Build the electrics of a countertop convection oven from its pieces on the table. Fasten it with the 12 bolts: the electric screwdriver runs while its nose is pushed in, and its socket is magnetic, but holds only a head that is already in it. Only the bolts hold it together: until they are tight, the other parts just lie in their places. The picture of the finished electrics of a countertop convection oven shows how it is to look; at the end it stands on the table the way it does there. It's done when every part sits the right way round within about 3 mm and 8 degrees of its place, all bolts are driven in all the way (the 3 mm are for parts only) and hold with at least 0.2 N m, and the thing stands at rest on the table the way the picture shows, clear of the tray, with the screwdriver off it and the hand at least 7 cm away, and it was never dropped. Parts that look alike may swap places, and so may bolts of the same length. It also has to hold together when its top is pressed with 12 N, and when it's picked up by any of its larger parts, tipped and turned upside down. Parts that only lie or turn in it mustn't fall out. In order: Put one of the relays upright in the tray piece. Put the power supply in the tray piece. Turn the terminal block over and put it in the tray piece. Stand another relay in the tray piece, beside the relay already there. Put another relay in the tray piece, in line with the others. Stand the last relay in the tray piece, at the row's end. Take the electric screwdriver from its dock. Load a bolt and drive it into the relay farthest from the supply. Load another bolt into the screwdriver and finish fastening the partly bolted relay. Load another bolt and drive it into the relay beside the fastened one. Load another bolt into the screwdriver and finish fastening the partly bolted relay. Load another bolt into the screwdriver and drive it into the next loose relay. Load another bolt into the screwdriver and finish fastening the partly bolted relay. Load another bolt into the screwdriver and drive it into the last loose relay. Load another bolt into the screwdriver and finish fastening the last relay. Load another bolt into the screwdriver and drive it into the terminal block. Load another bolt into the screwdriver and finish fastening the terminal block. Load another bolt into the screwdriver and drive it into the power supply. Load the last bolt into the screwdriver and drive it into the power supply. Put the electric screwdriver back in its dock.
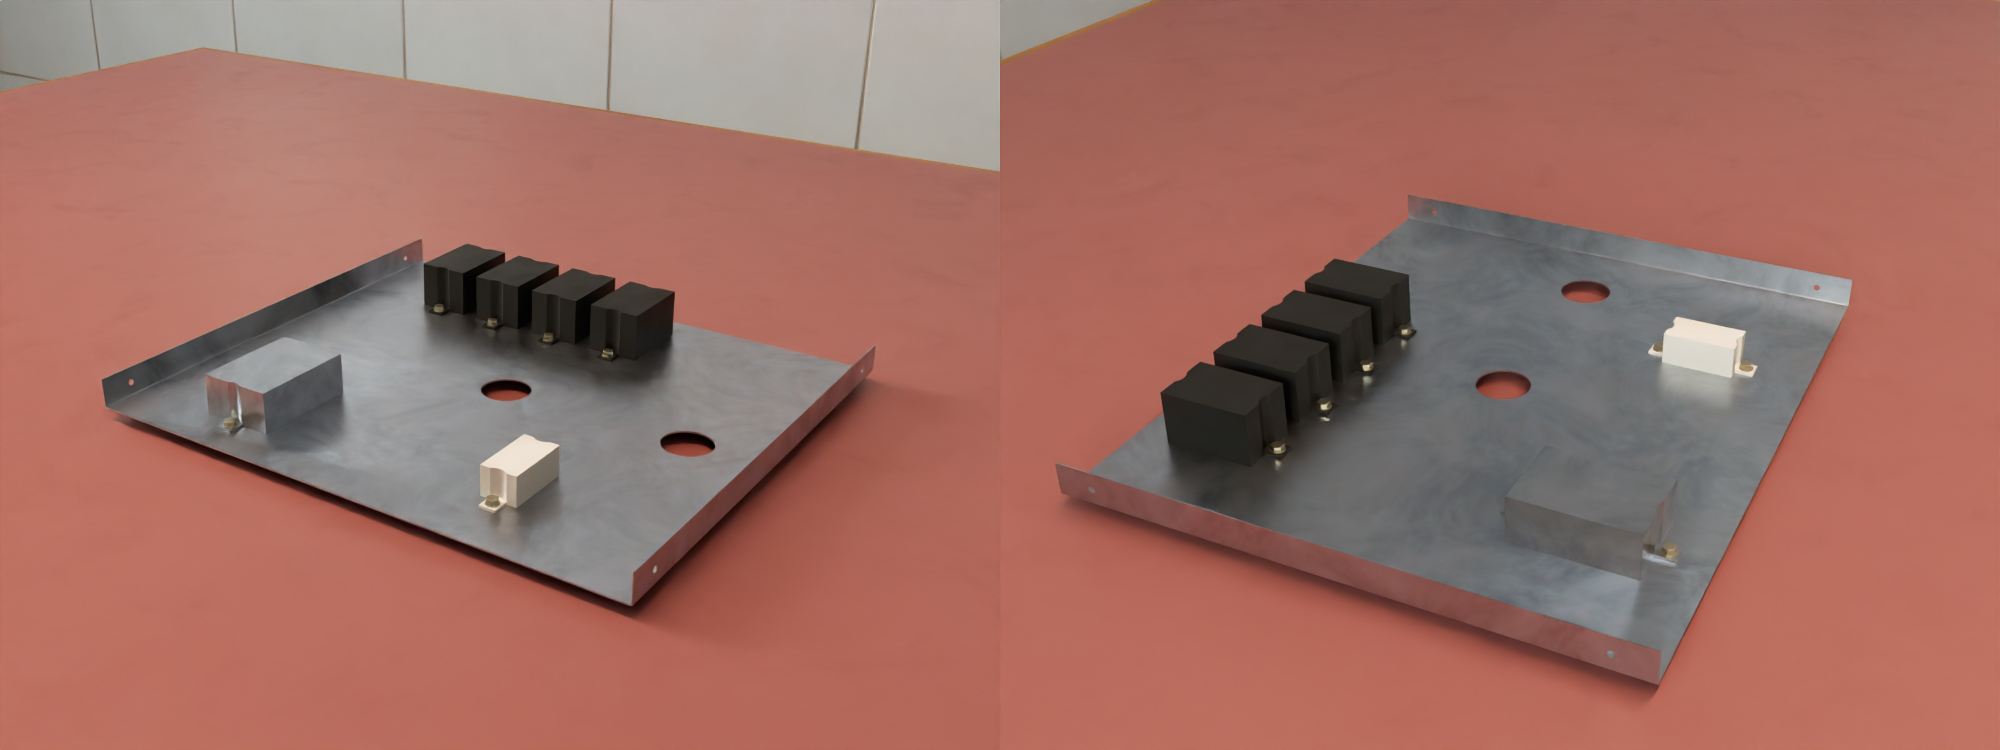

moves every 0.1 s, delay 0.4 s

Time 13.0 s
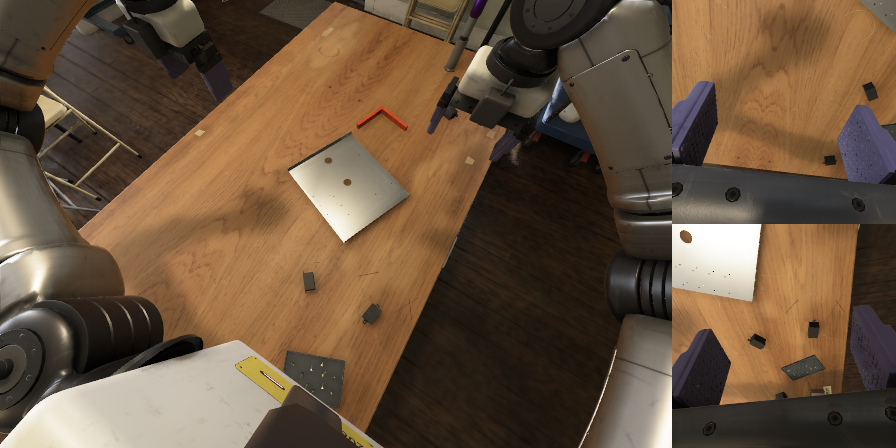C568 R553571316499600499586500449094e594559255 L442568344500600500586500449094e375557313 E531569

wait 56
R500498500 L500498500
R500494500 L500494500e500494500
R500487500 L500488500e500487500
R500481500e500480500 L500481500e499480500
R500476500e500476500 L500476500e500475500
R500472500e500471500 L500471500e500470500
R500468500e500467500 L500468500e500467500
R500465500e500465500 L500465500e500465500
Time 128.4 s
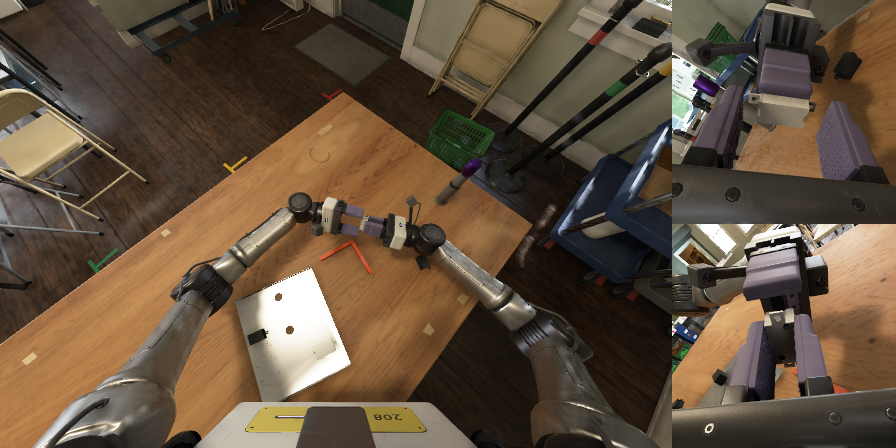C569 R520652310404500527523551583018e613636233 L519652310596500473486587452058e420640262 E500569

L500500500500500500460
L500500500500500500460
L500500500500500500460
L500500500500500500462
hold
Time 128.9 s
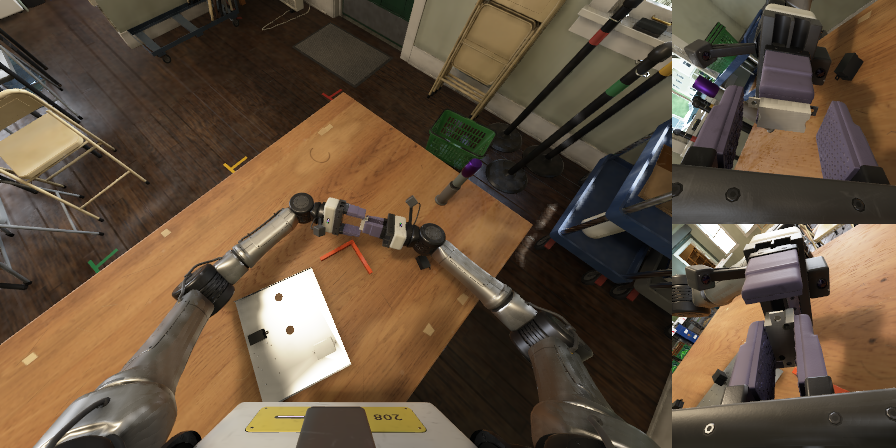C569 R520652310404500527523551583018e613636233 L519652310596500473486587452051e420640262 E500569

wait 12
R500500500500500500516
hold
hold
hold
hold
hold
hold
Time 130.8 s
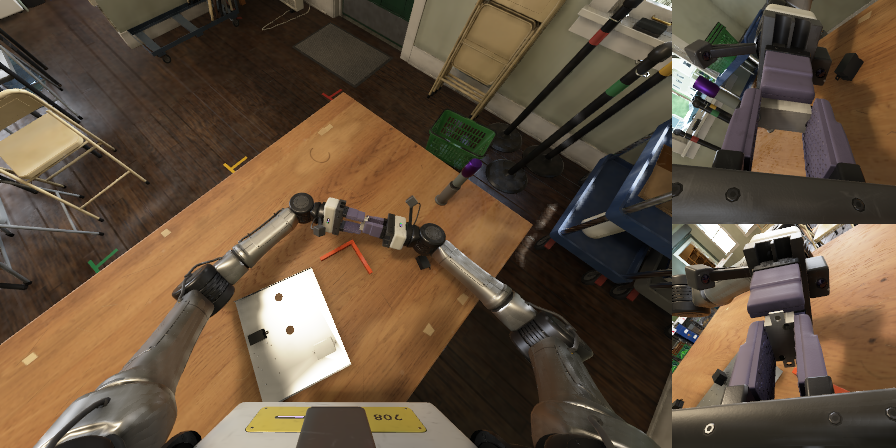C569 R520652310404500527523551583018e613636233 L519652310596500473486587452035e420640262 E500569

hold
R505500499
R515500497
R525500494
R533501492e512497479
R533501491
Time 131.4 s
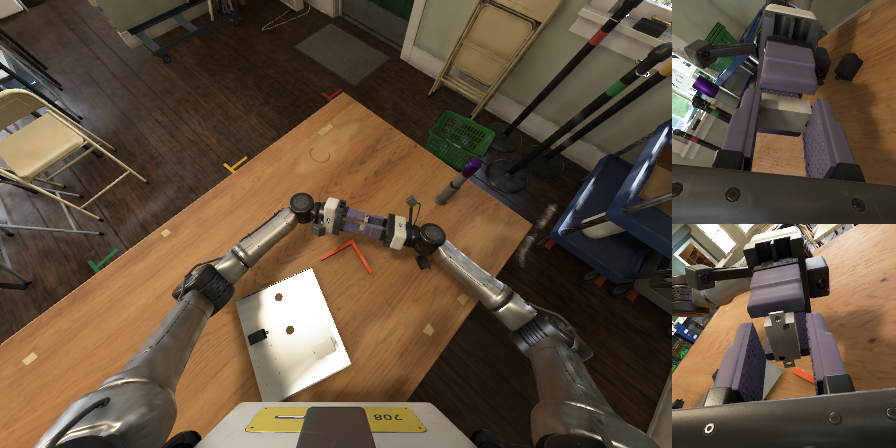C569 R521652310404500527523551583034e614636233 L519652310596500473486587452035e420640262 E500569

R528501492 L500500500
R518500495
R508500499
hold
hold
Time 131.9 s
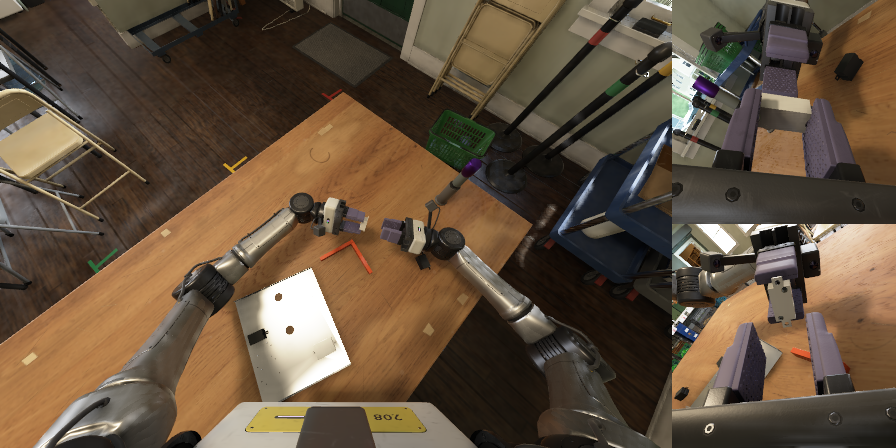C569 R536653306404500527523551583034e620634224 L519652310596500473486587452035e420640262 E500569

hold
hold
hold
hold
hold
hold
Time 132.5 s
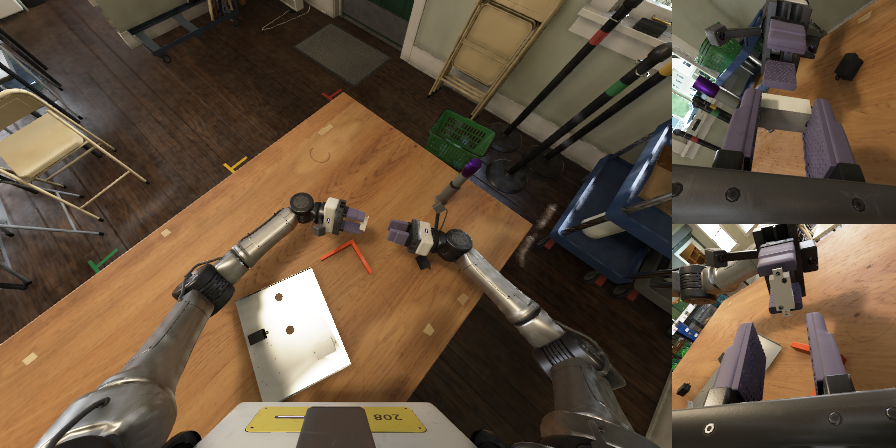C569 R538653305404500527523551583034e621633223 L519652310596500473486587452035e421640262 E500569

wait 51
R500499500500500500540
R501496500499500500540 L500500499500501501500
R503491500499499500540 L501501499500503502500
R505481500498499499540 L502503498500505505500
R506470500496498499540e518478507 L502505497501508508500
R508461502494498499540 L502507495501512511500
R511455504494497498540 L502509494502514515500
R514452506493497497535 L502510494502515519500
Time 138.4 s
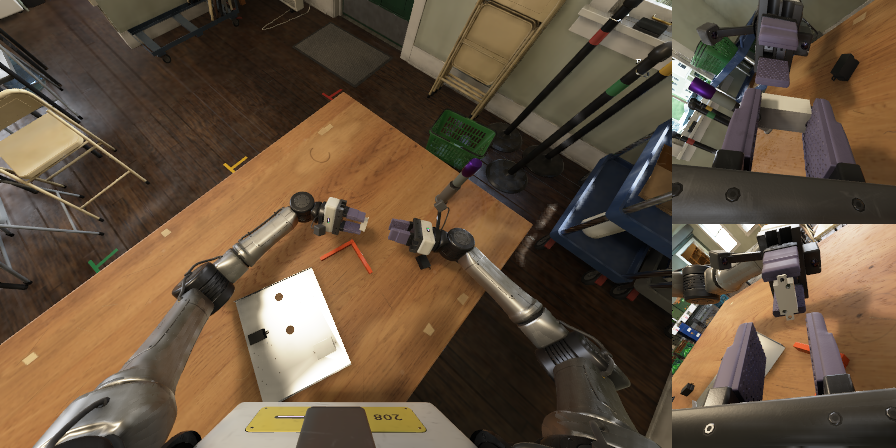C569 R539649305403500526522553582041e623631224 L519653309595503469481586452035e421638264 E500569

R516453506491496497500e523461514 L501511493503515521500e507475527
R519455506488496496500 L500512494504513524500
R524456505485497494500 L499512494506510525500
R528460506482497491500 L500511494507508526500
R531466509479498489500 L500512495509505526500
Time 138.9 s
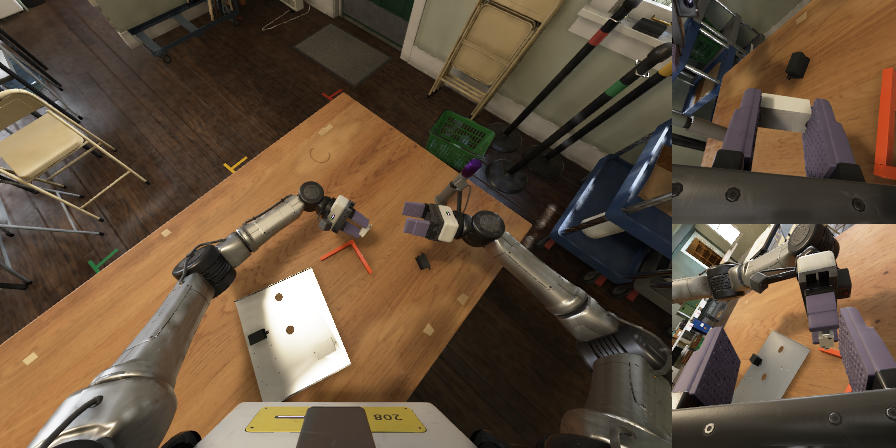C569 R544626307402507520520562576086e634614230 L520658306580530448448577464035e424629275 E500569

R535473513475501486500 L500511497510502526500
R539479514472504483500 L499511498511499526500e509476517
R544489513471507480500 L499510497512496525500
R546498513470511478500 L498509498514494524500
R545507513470516477500 L498509497515492522500
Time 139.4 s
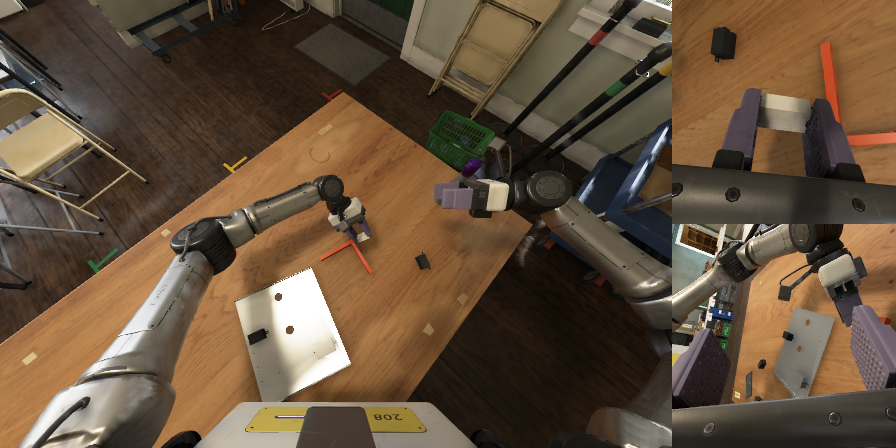C569 R559607311405529510530580552094e643592234 L520664303551568447415548480035e428617285 E500569

R544514513471520476500 L499509498516490521500
R544522512473523475500 L500509498516488519500
R544528511476526475500 L501507499515488516500
R542534511480528477500e498494506 L500506499514489513500
R538538510483528478500 L500504500512491510500
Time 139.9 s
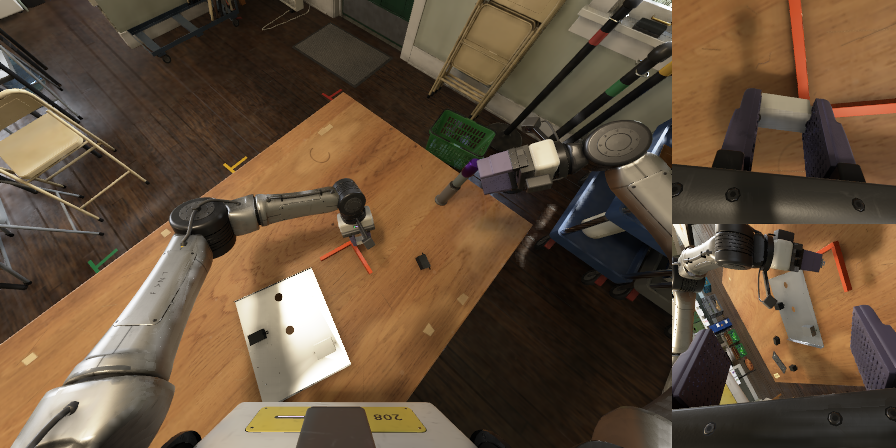C569 R583606318425566503566575496094e644582238 L519669302521594473404515477035e433607291 E500569

R534541510486527479500 L499502500508493507500
R531544510488527481500 L499502499505495505500
R527545509491525483500 L499500499503497503500
R523547507493523485500
R520549506495520487500 L500500501
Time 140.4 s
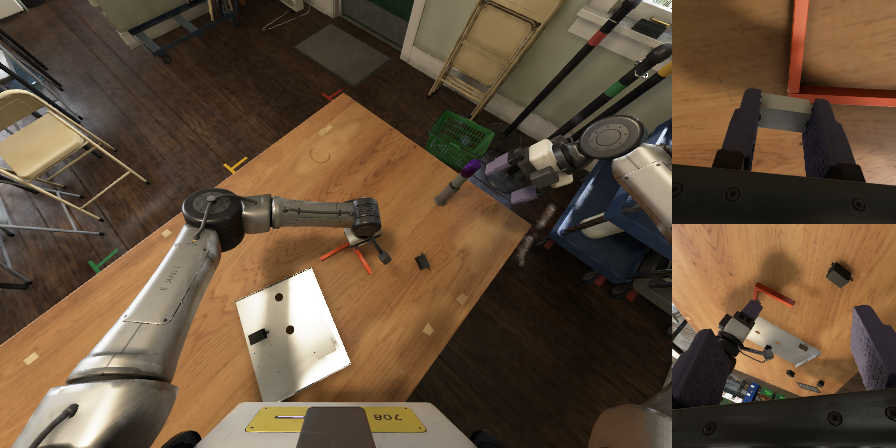C569 R604624323459591502573534440094e642581242 L519673302502600498408501461035e440604293 E500569

R517550506497517489500
R515551505498514490500
R513551504498513492500e490516511
R511548503499511493500
R508543504500510493500
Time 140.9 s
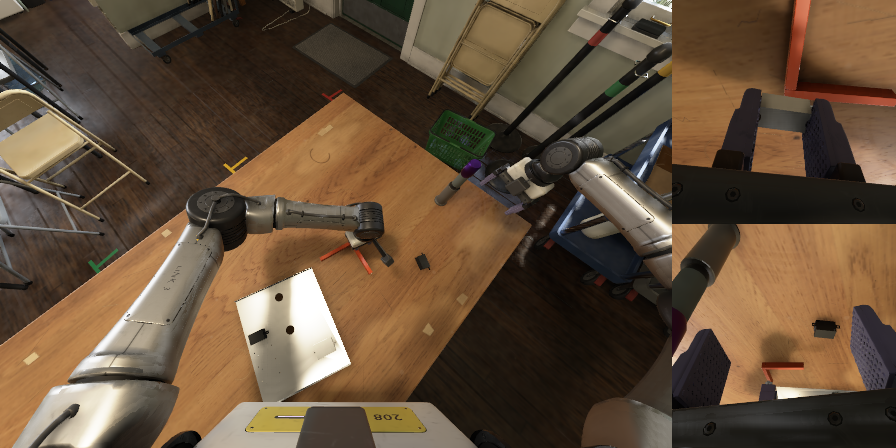C569 R617648327485599501548508412094e639587247 L519673302500600500409500459035e441603293 E500569

R505534502500507495500
R503524501500505497500
R502512501
R500505500500501499500
R499501500
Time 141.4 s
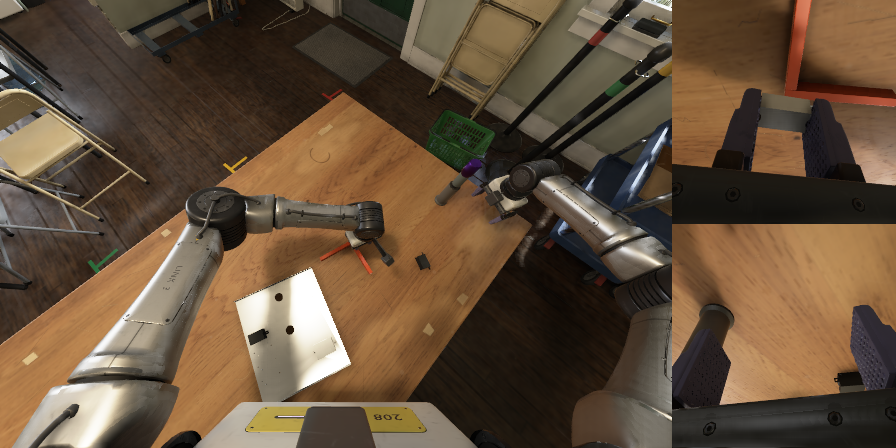C569 R622671328498600500529500404094e633595252 L519672302500600500409500459035e441603293 E500569

hold
hold
hold
hold
B498502500
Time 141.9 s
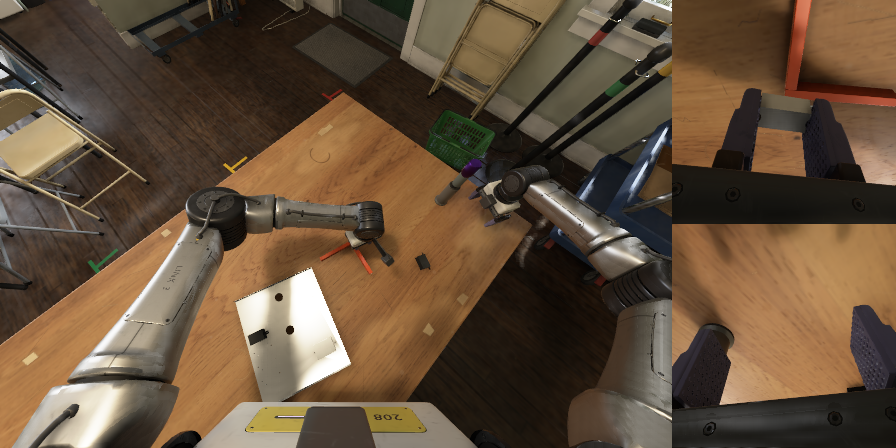C569 R623673329499600500527500404094e632597253 L519672302500600500409500459035e441603293 E500569

B492508500
B483517500
B473526500
B465534500
B459541499
B455545499
B453546500
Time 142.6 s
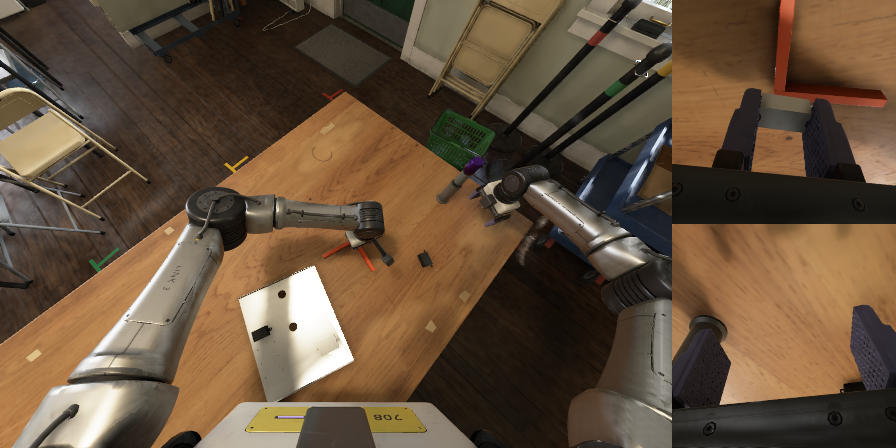C569 R622675324499600500527500404094e631599248 L518675298500600500409500459035e440605288 E500569

B454545500
B457542499
B462537499
B469530500
B478522500
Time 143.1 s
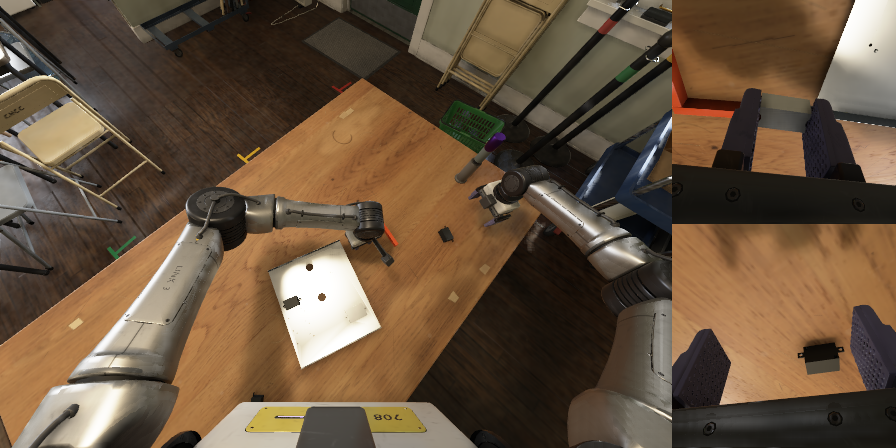C569 R618673324499600500529500404094e631597251 L515673296500600500409500458035e440603289 E500569

B488512500
hold
L503499502
hold
hold
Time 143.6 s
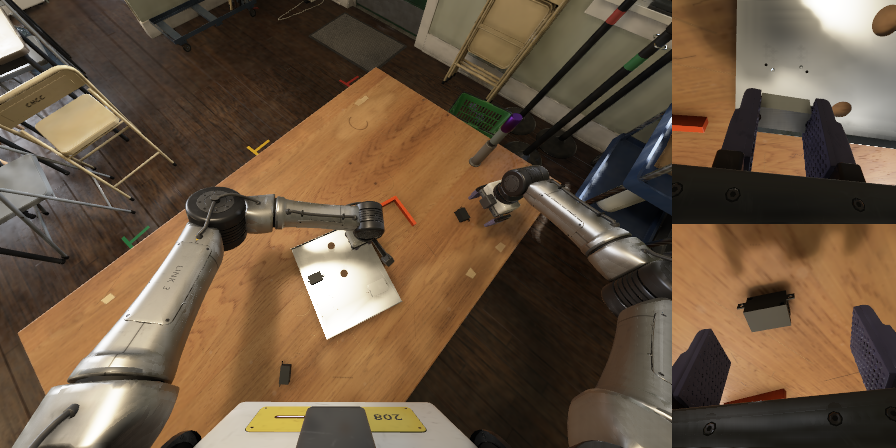C568 R622674330499600500529500404094e634597255 L519673302500600500409500458035e442603294 E500569

hold
hold
hold
hold
hold
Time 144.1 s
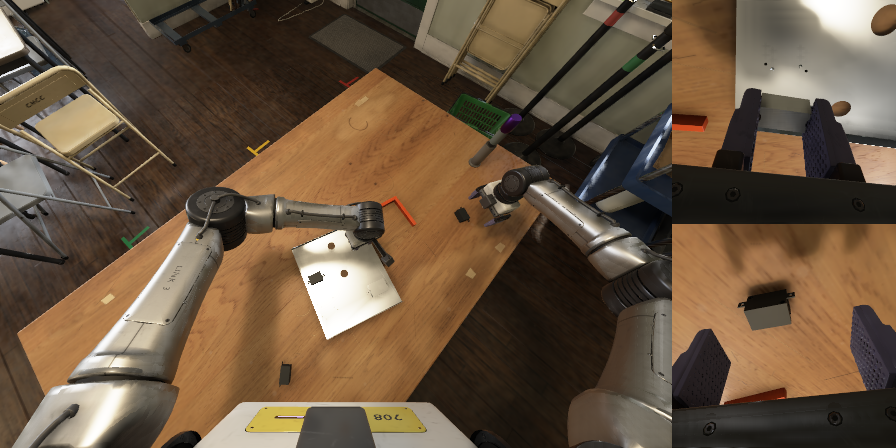C568 R624673331499600500529500404094e634597256 L521673303500600500409500458035e443603294 E500569

hold
hold
hold
L499503500
L498510500
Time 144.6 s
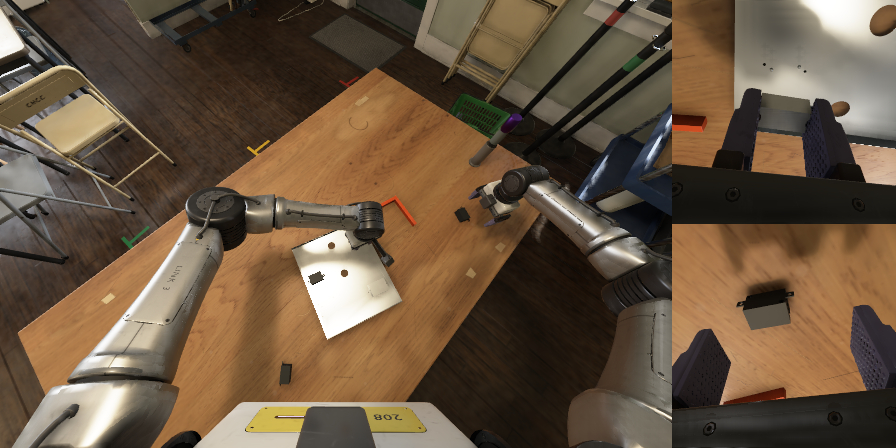C568 R624673331499600500529500404094e634597256 L521673304500600500409500458035e443603294 E500569

L497517500
L497519500
L497516500
L499509500
hold
L500500500
hold
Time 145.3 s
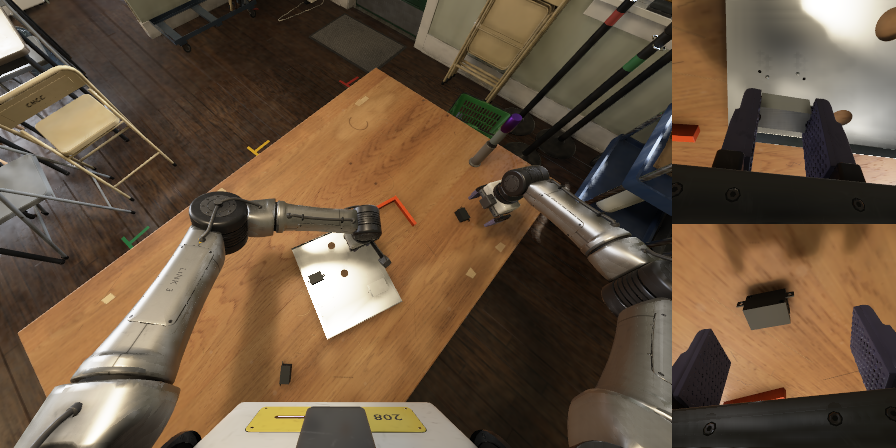C568 R624673331499600500529500404094e634597256 L520680304500600500409500458035e443607292 E500569

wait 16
L501504500
L501509501
L501514501500501500500
L501516502
L501515502
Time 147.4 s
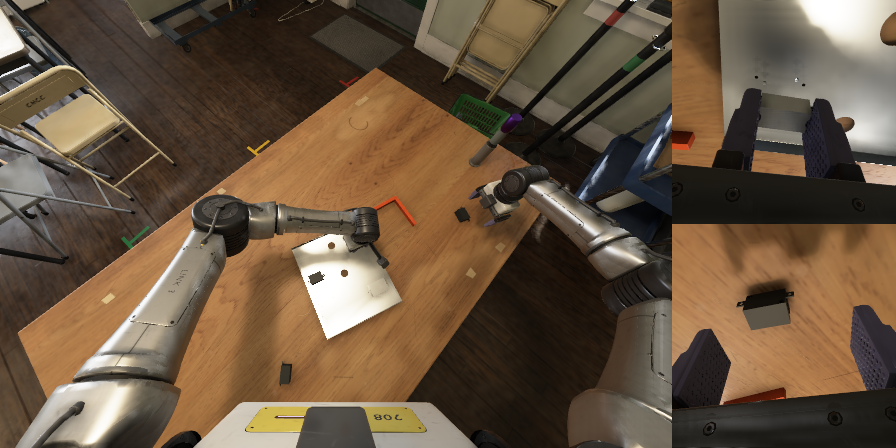C568 R624673331499600500529500404094e634597256 L519681304500600500409500458035e443608292 E500569

L501512501
L501507500
hold
L500501500
hold
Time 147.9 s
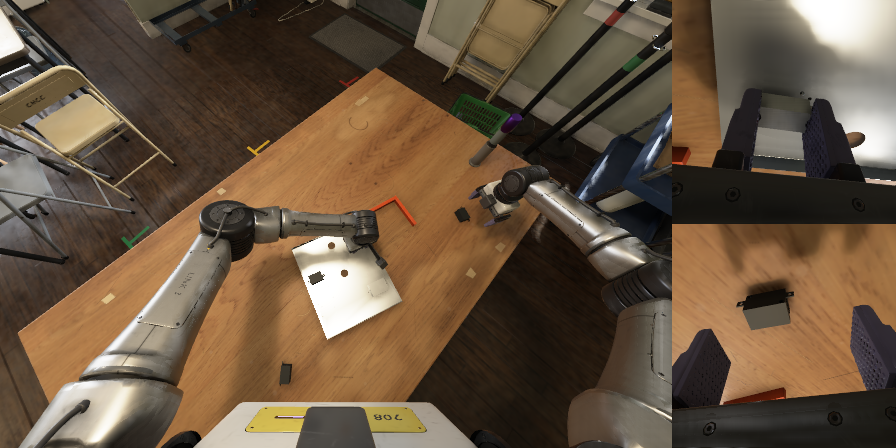C568 R624673331499600500529500404094e634597256 L520688304500600500409500459035e445612290 E500569

L500501501
L500502501
hold
L500503500
L500504500
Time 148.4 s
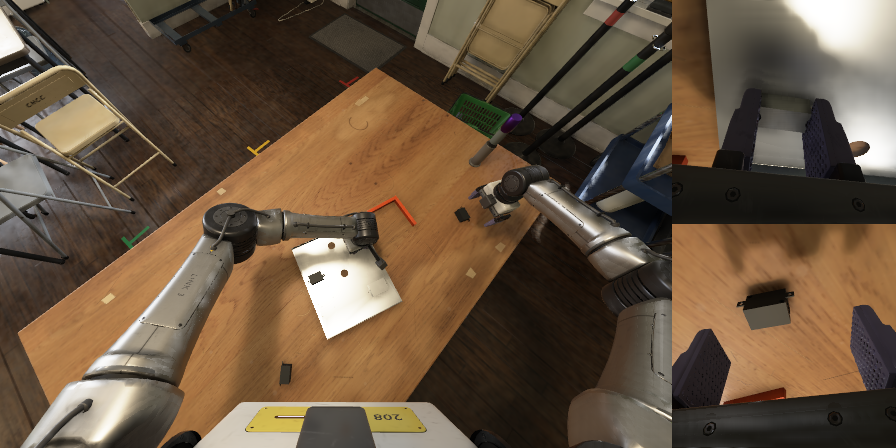C568 R624673331499600500529500404094e634597256 L520690304500600500409500459035e446612290 E500569

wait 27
L500503500
L500502500
L500500500
L500498500
L500497500
L499497500
hold
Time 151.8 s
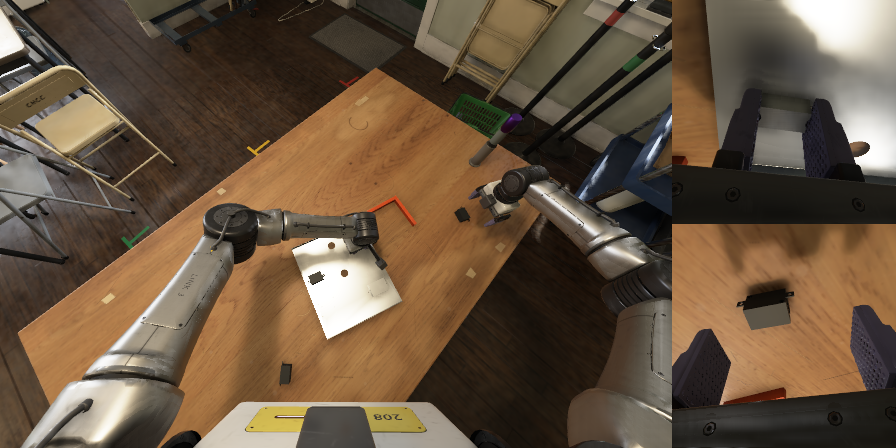C568 R624673331499600500529500404094e634597256 L520690304500600500409500459035e446612290 E500569

L499501500
L500502500
L500504499
L500505499
L500504500
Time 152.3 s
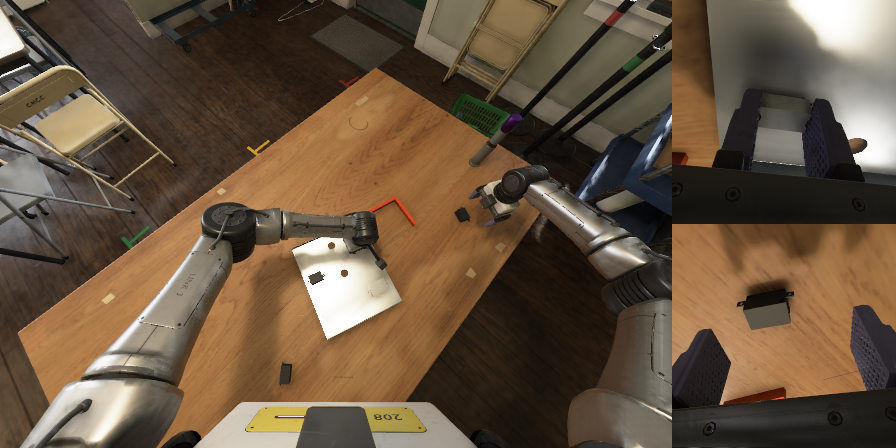C568 R624673331499600500529500404094e634597256 L520689304500600500409500459035e445612290 E500569

L500503500
hold
hold
hold
hold
hold
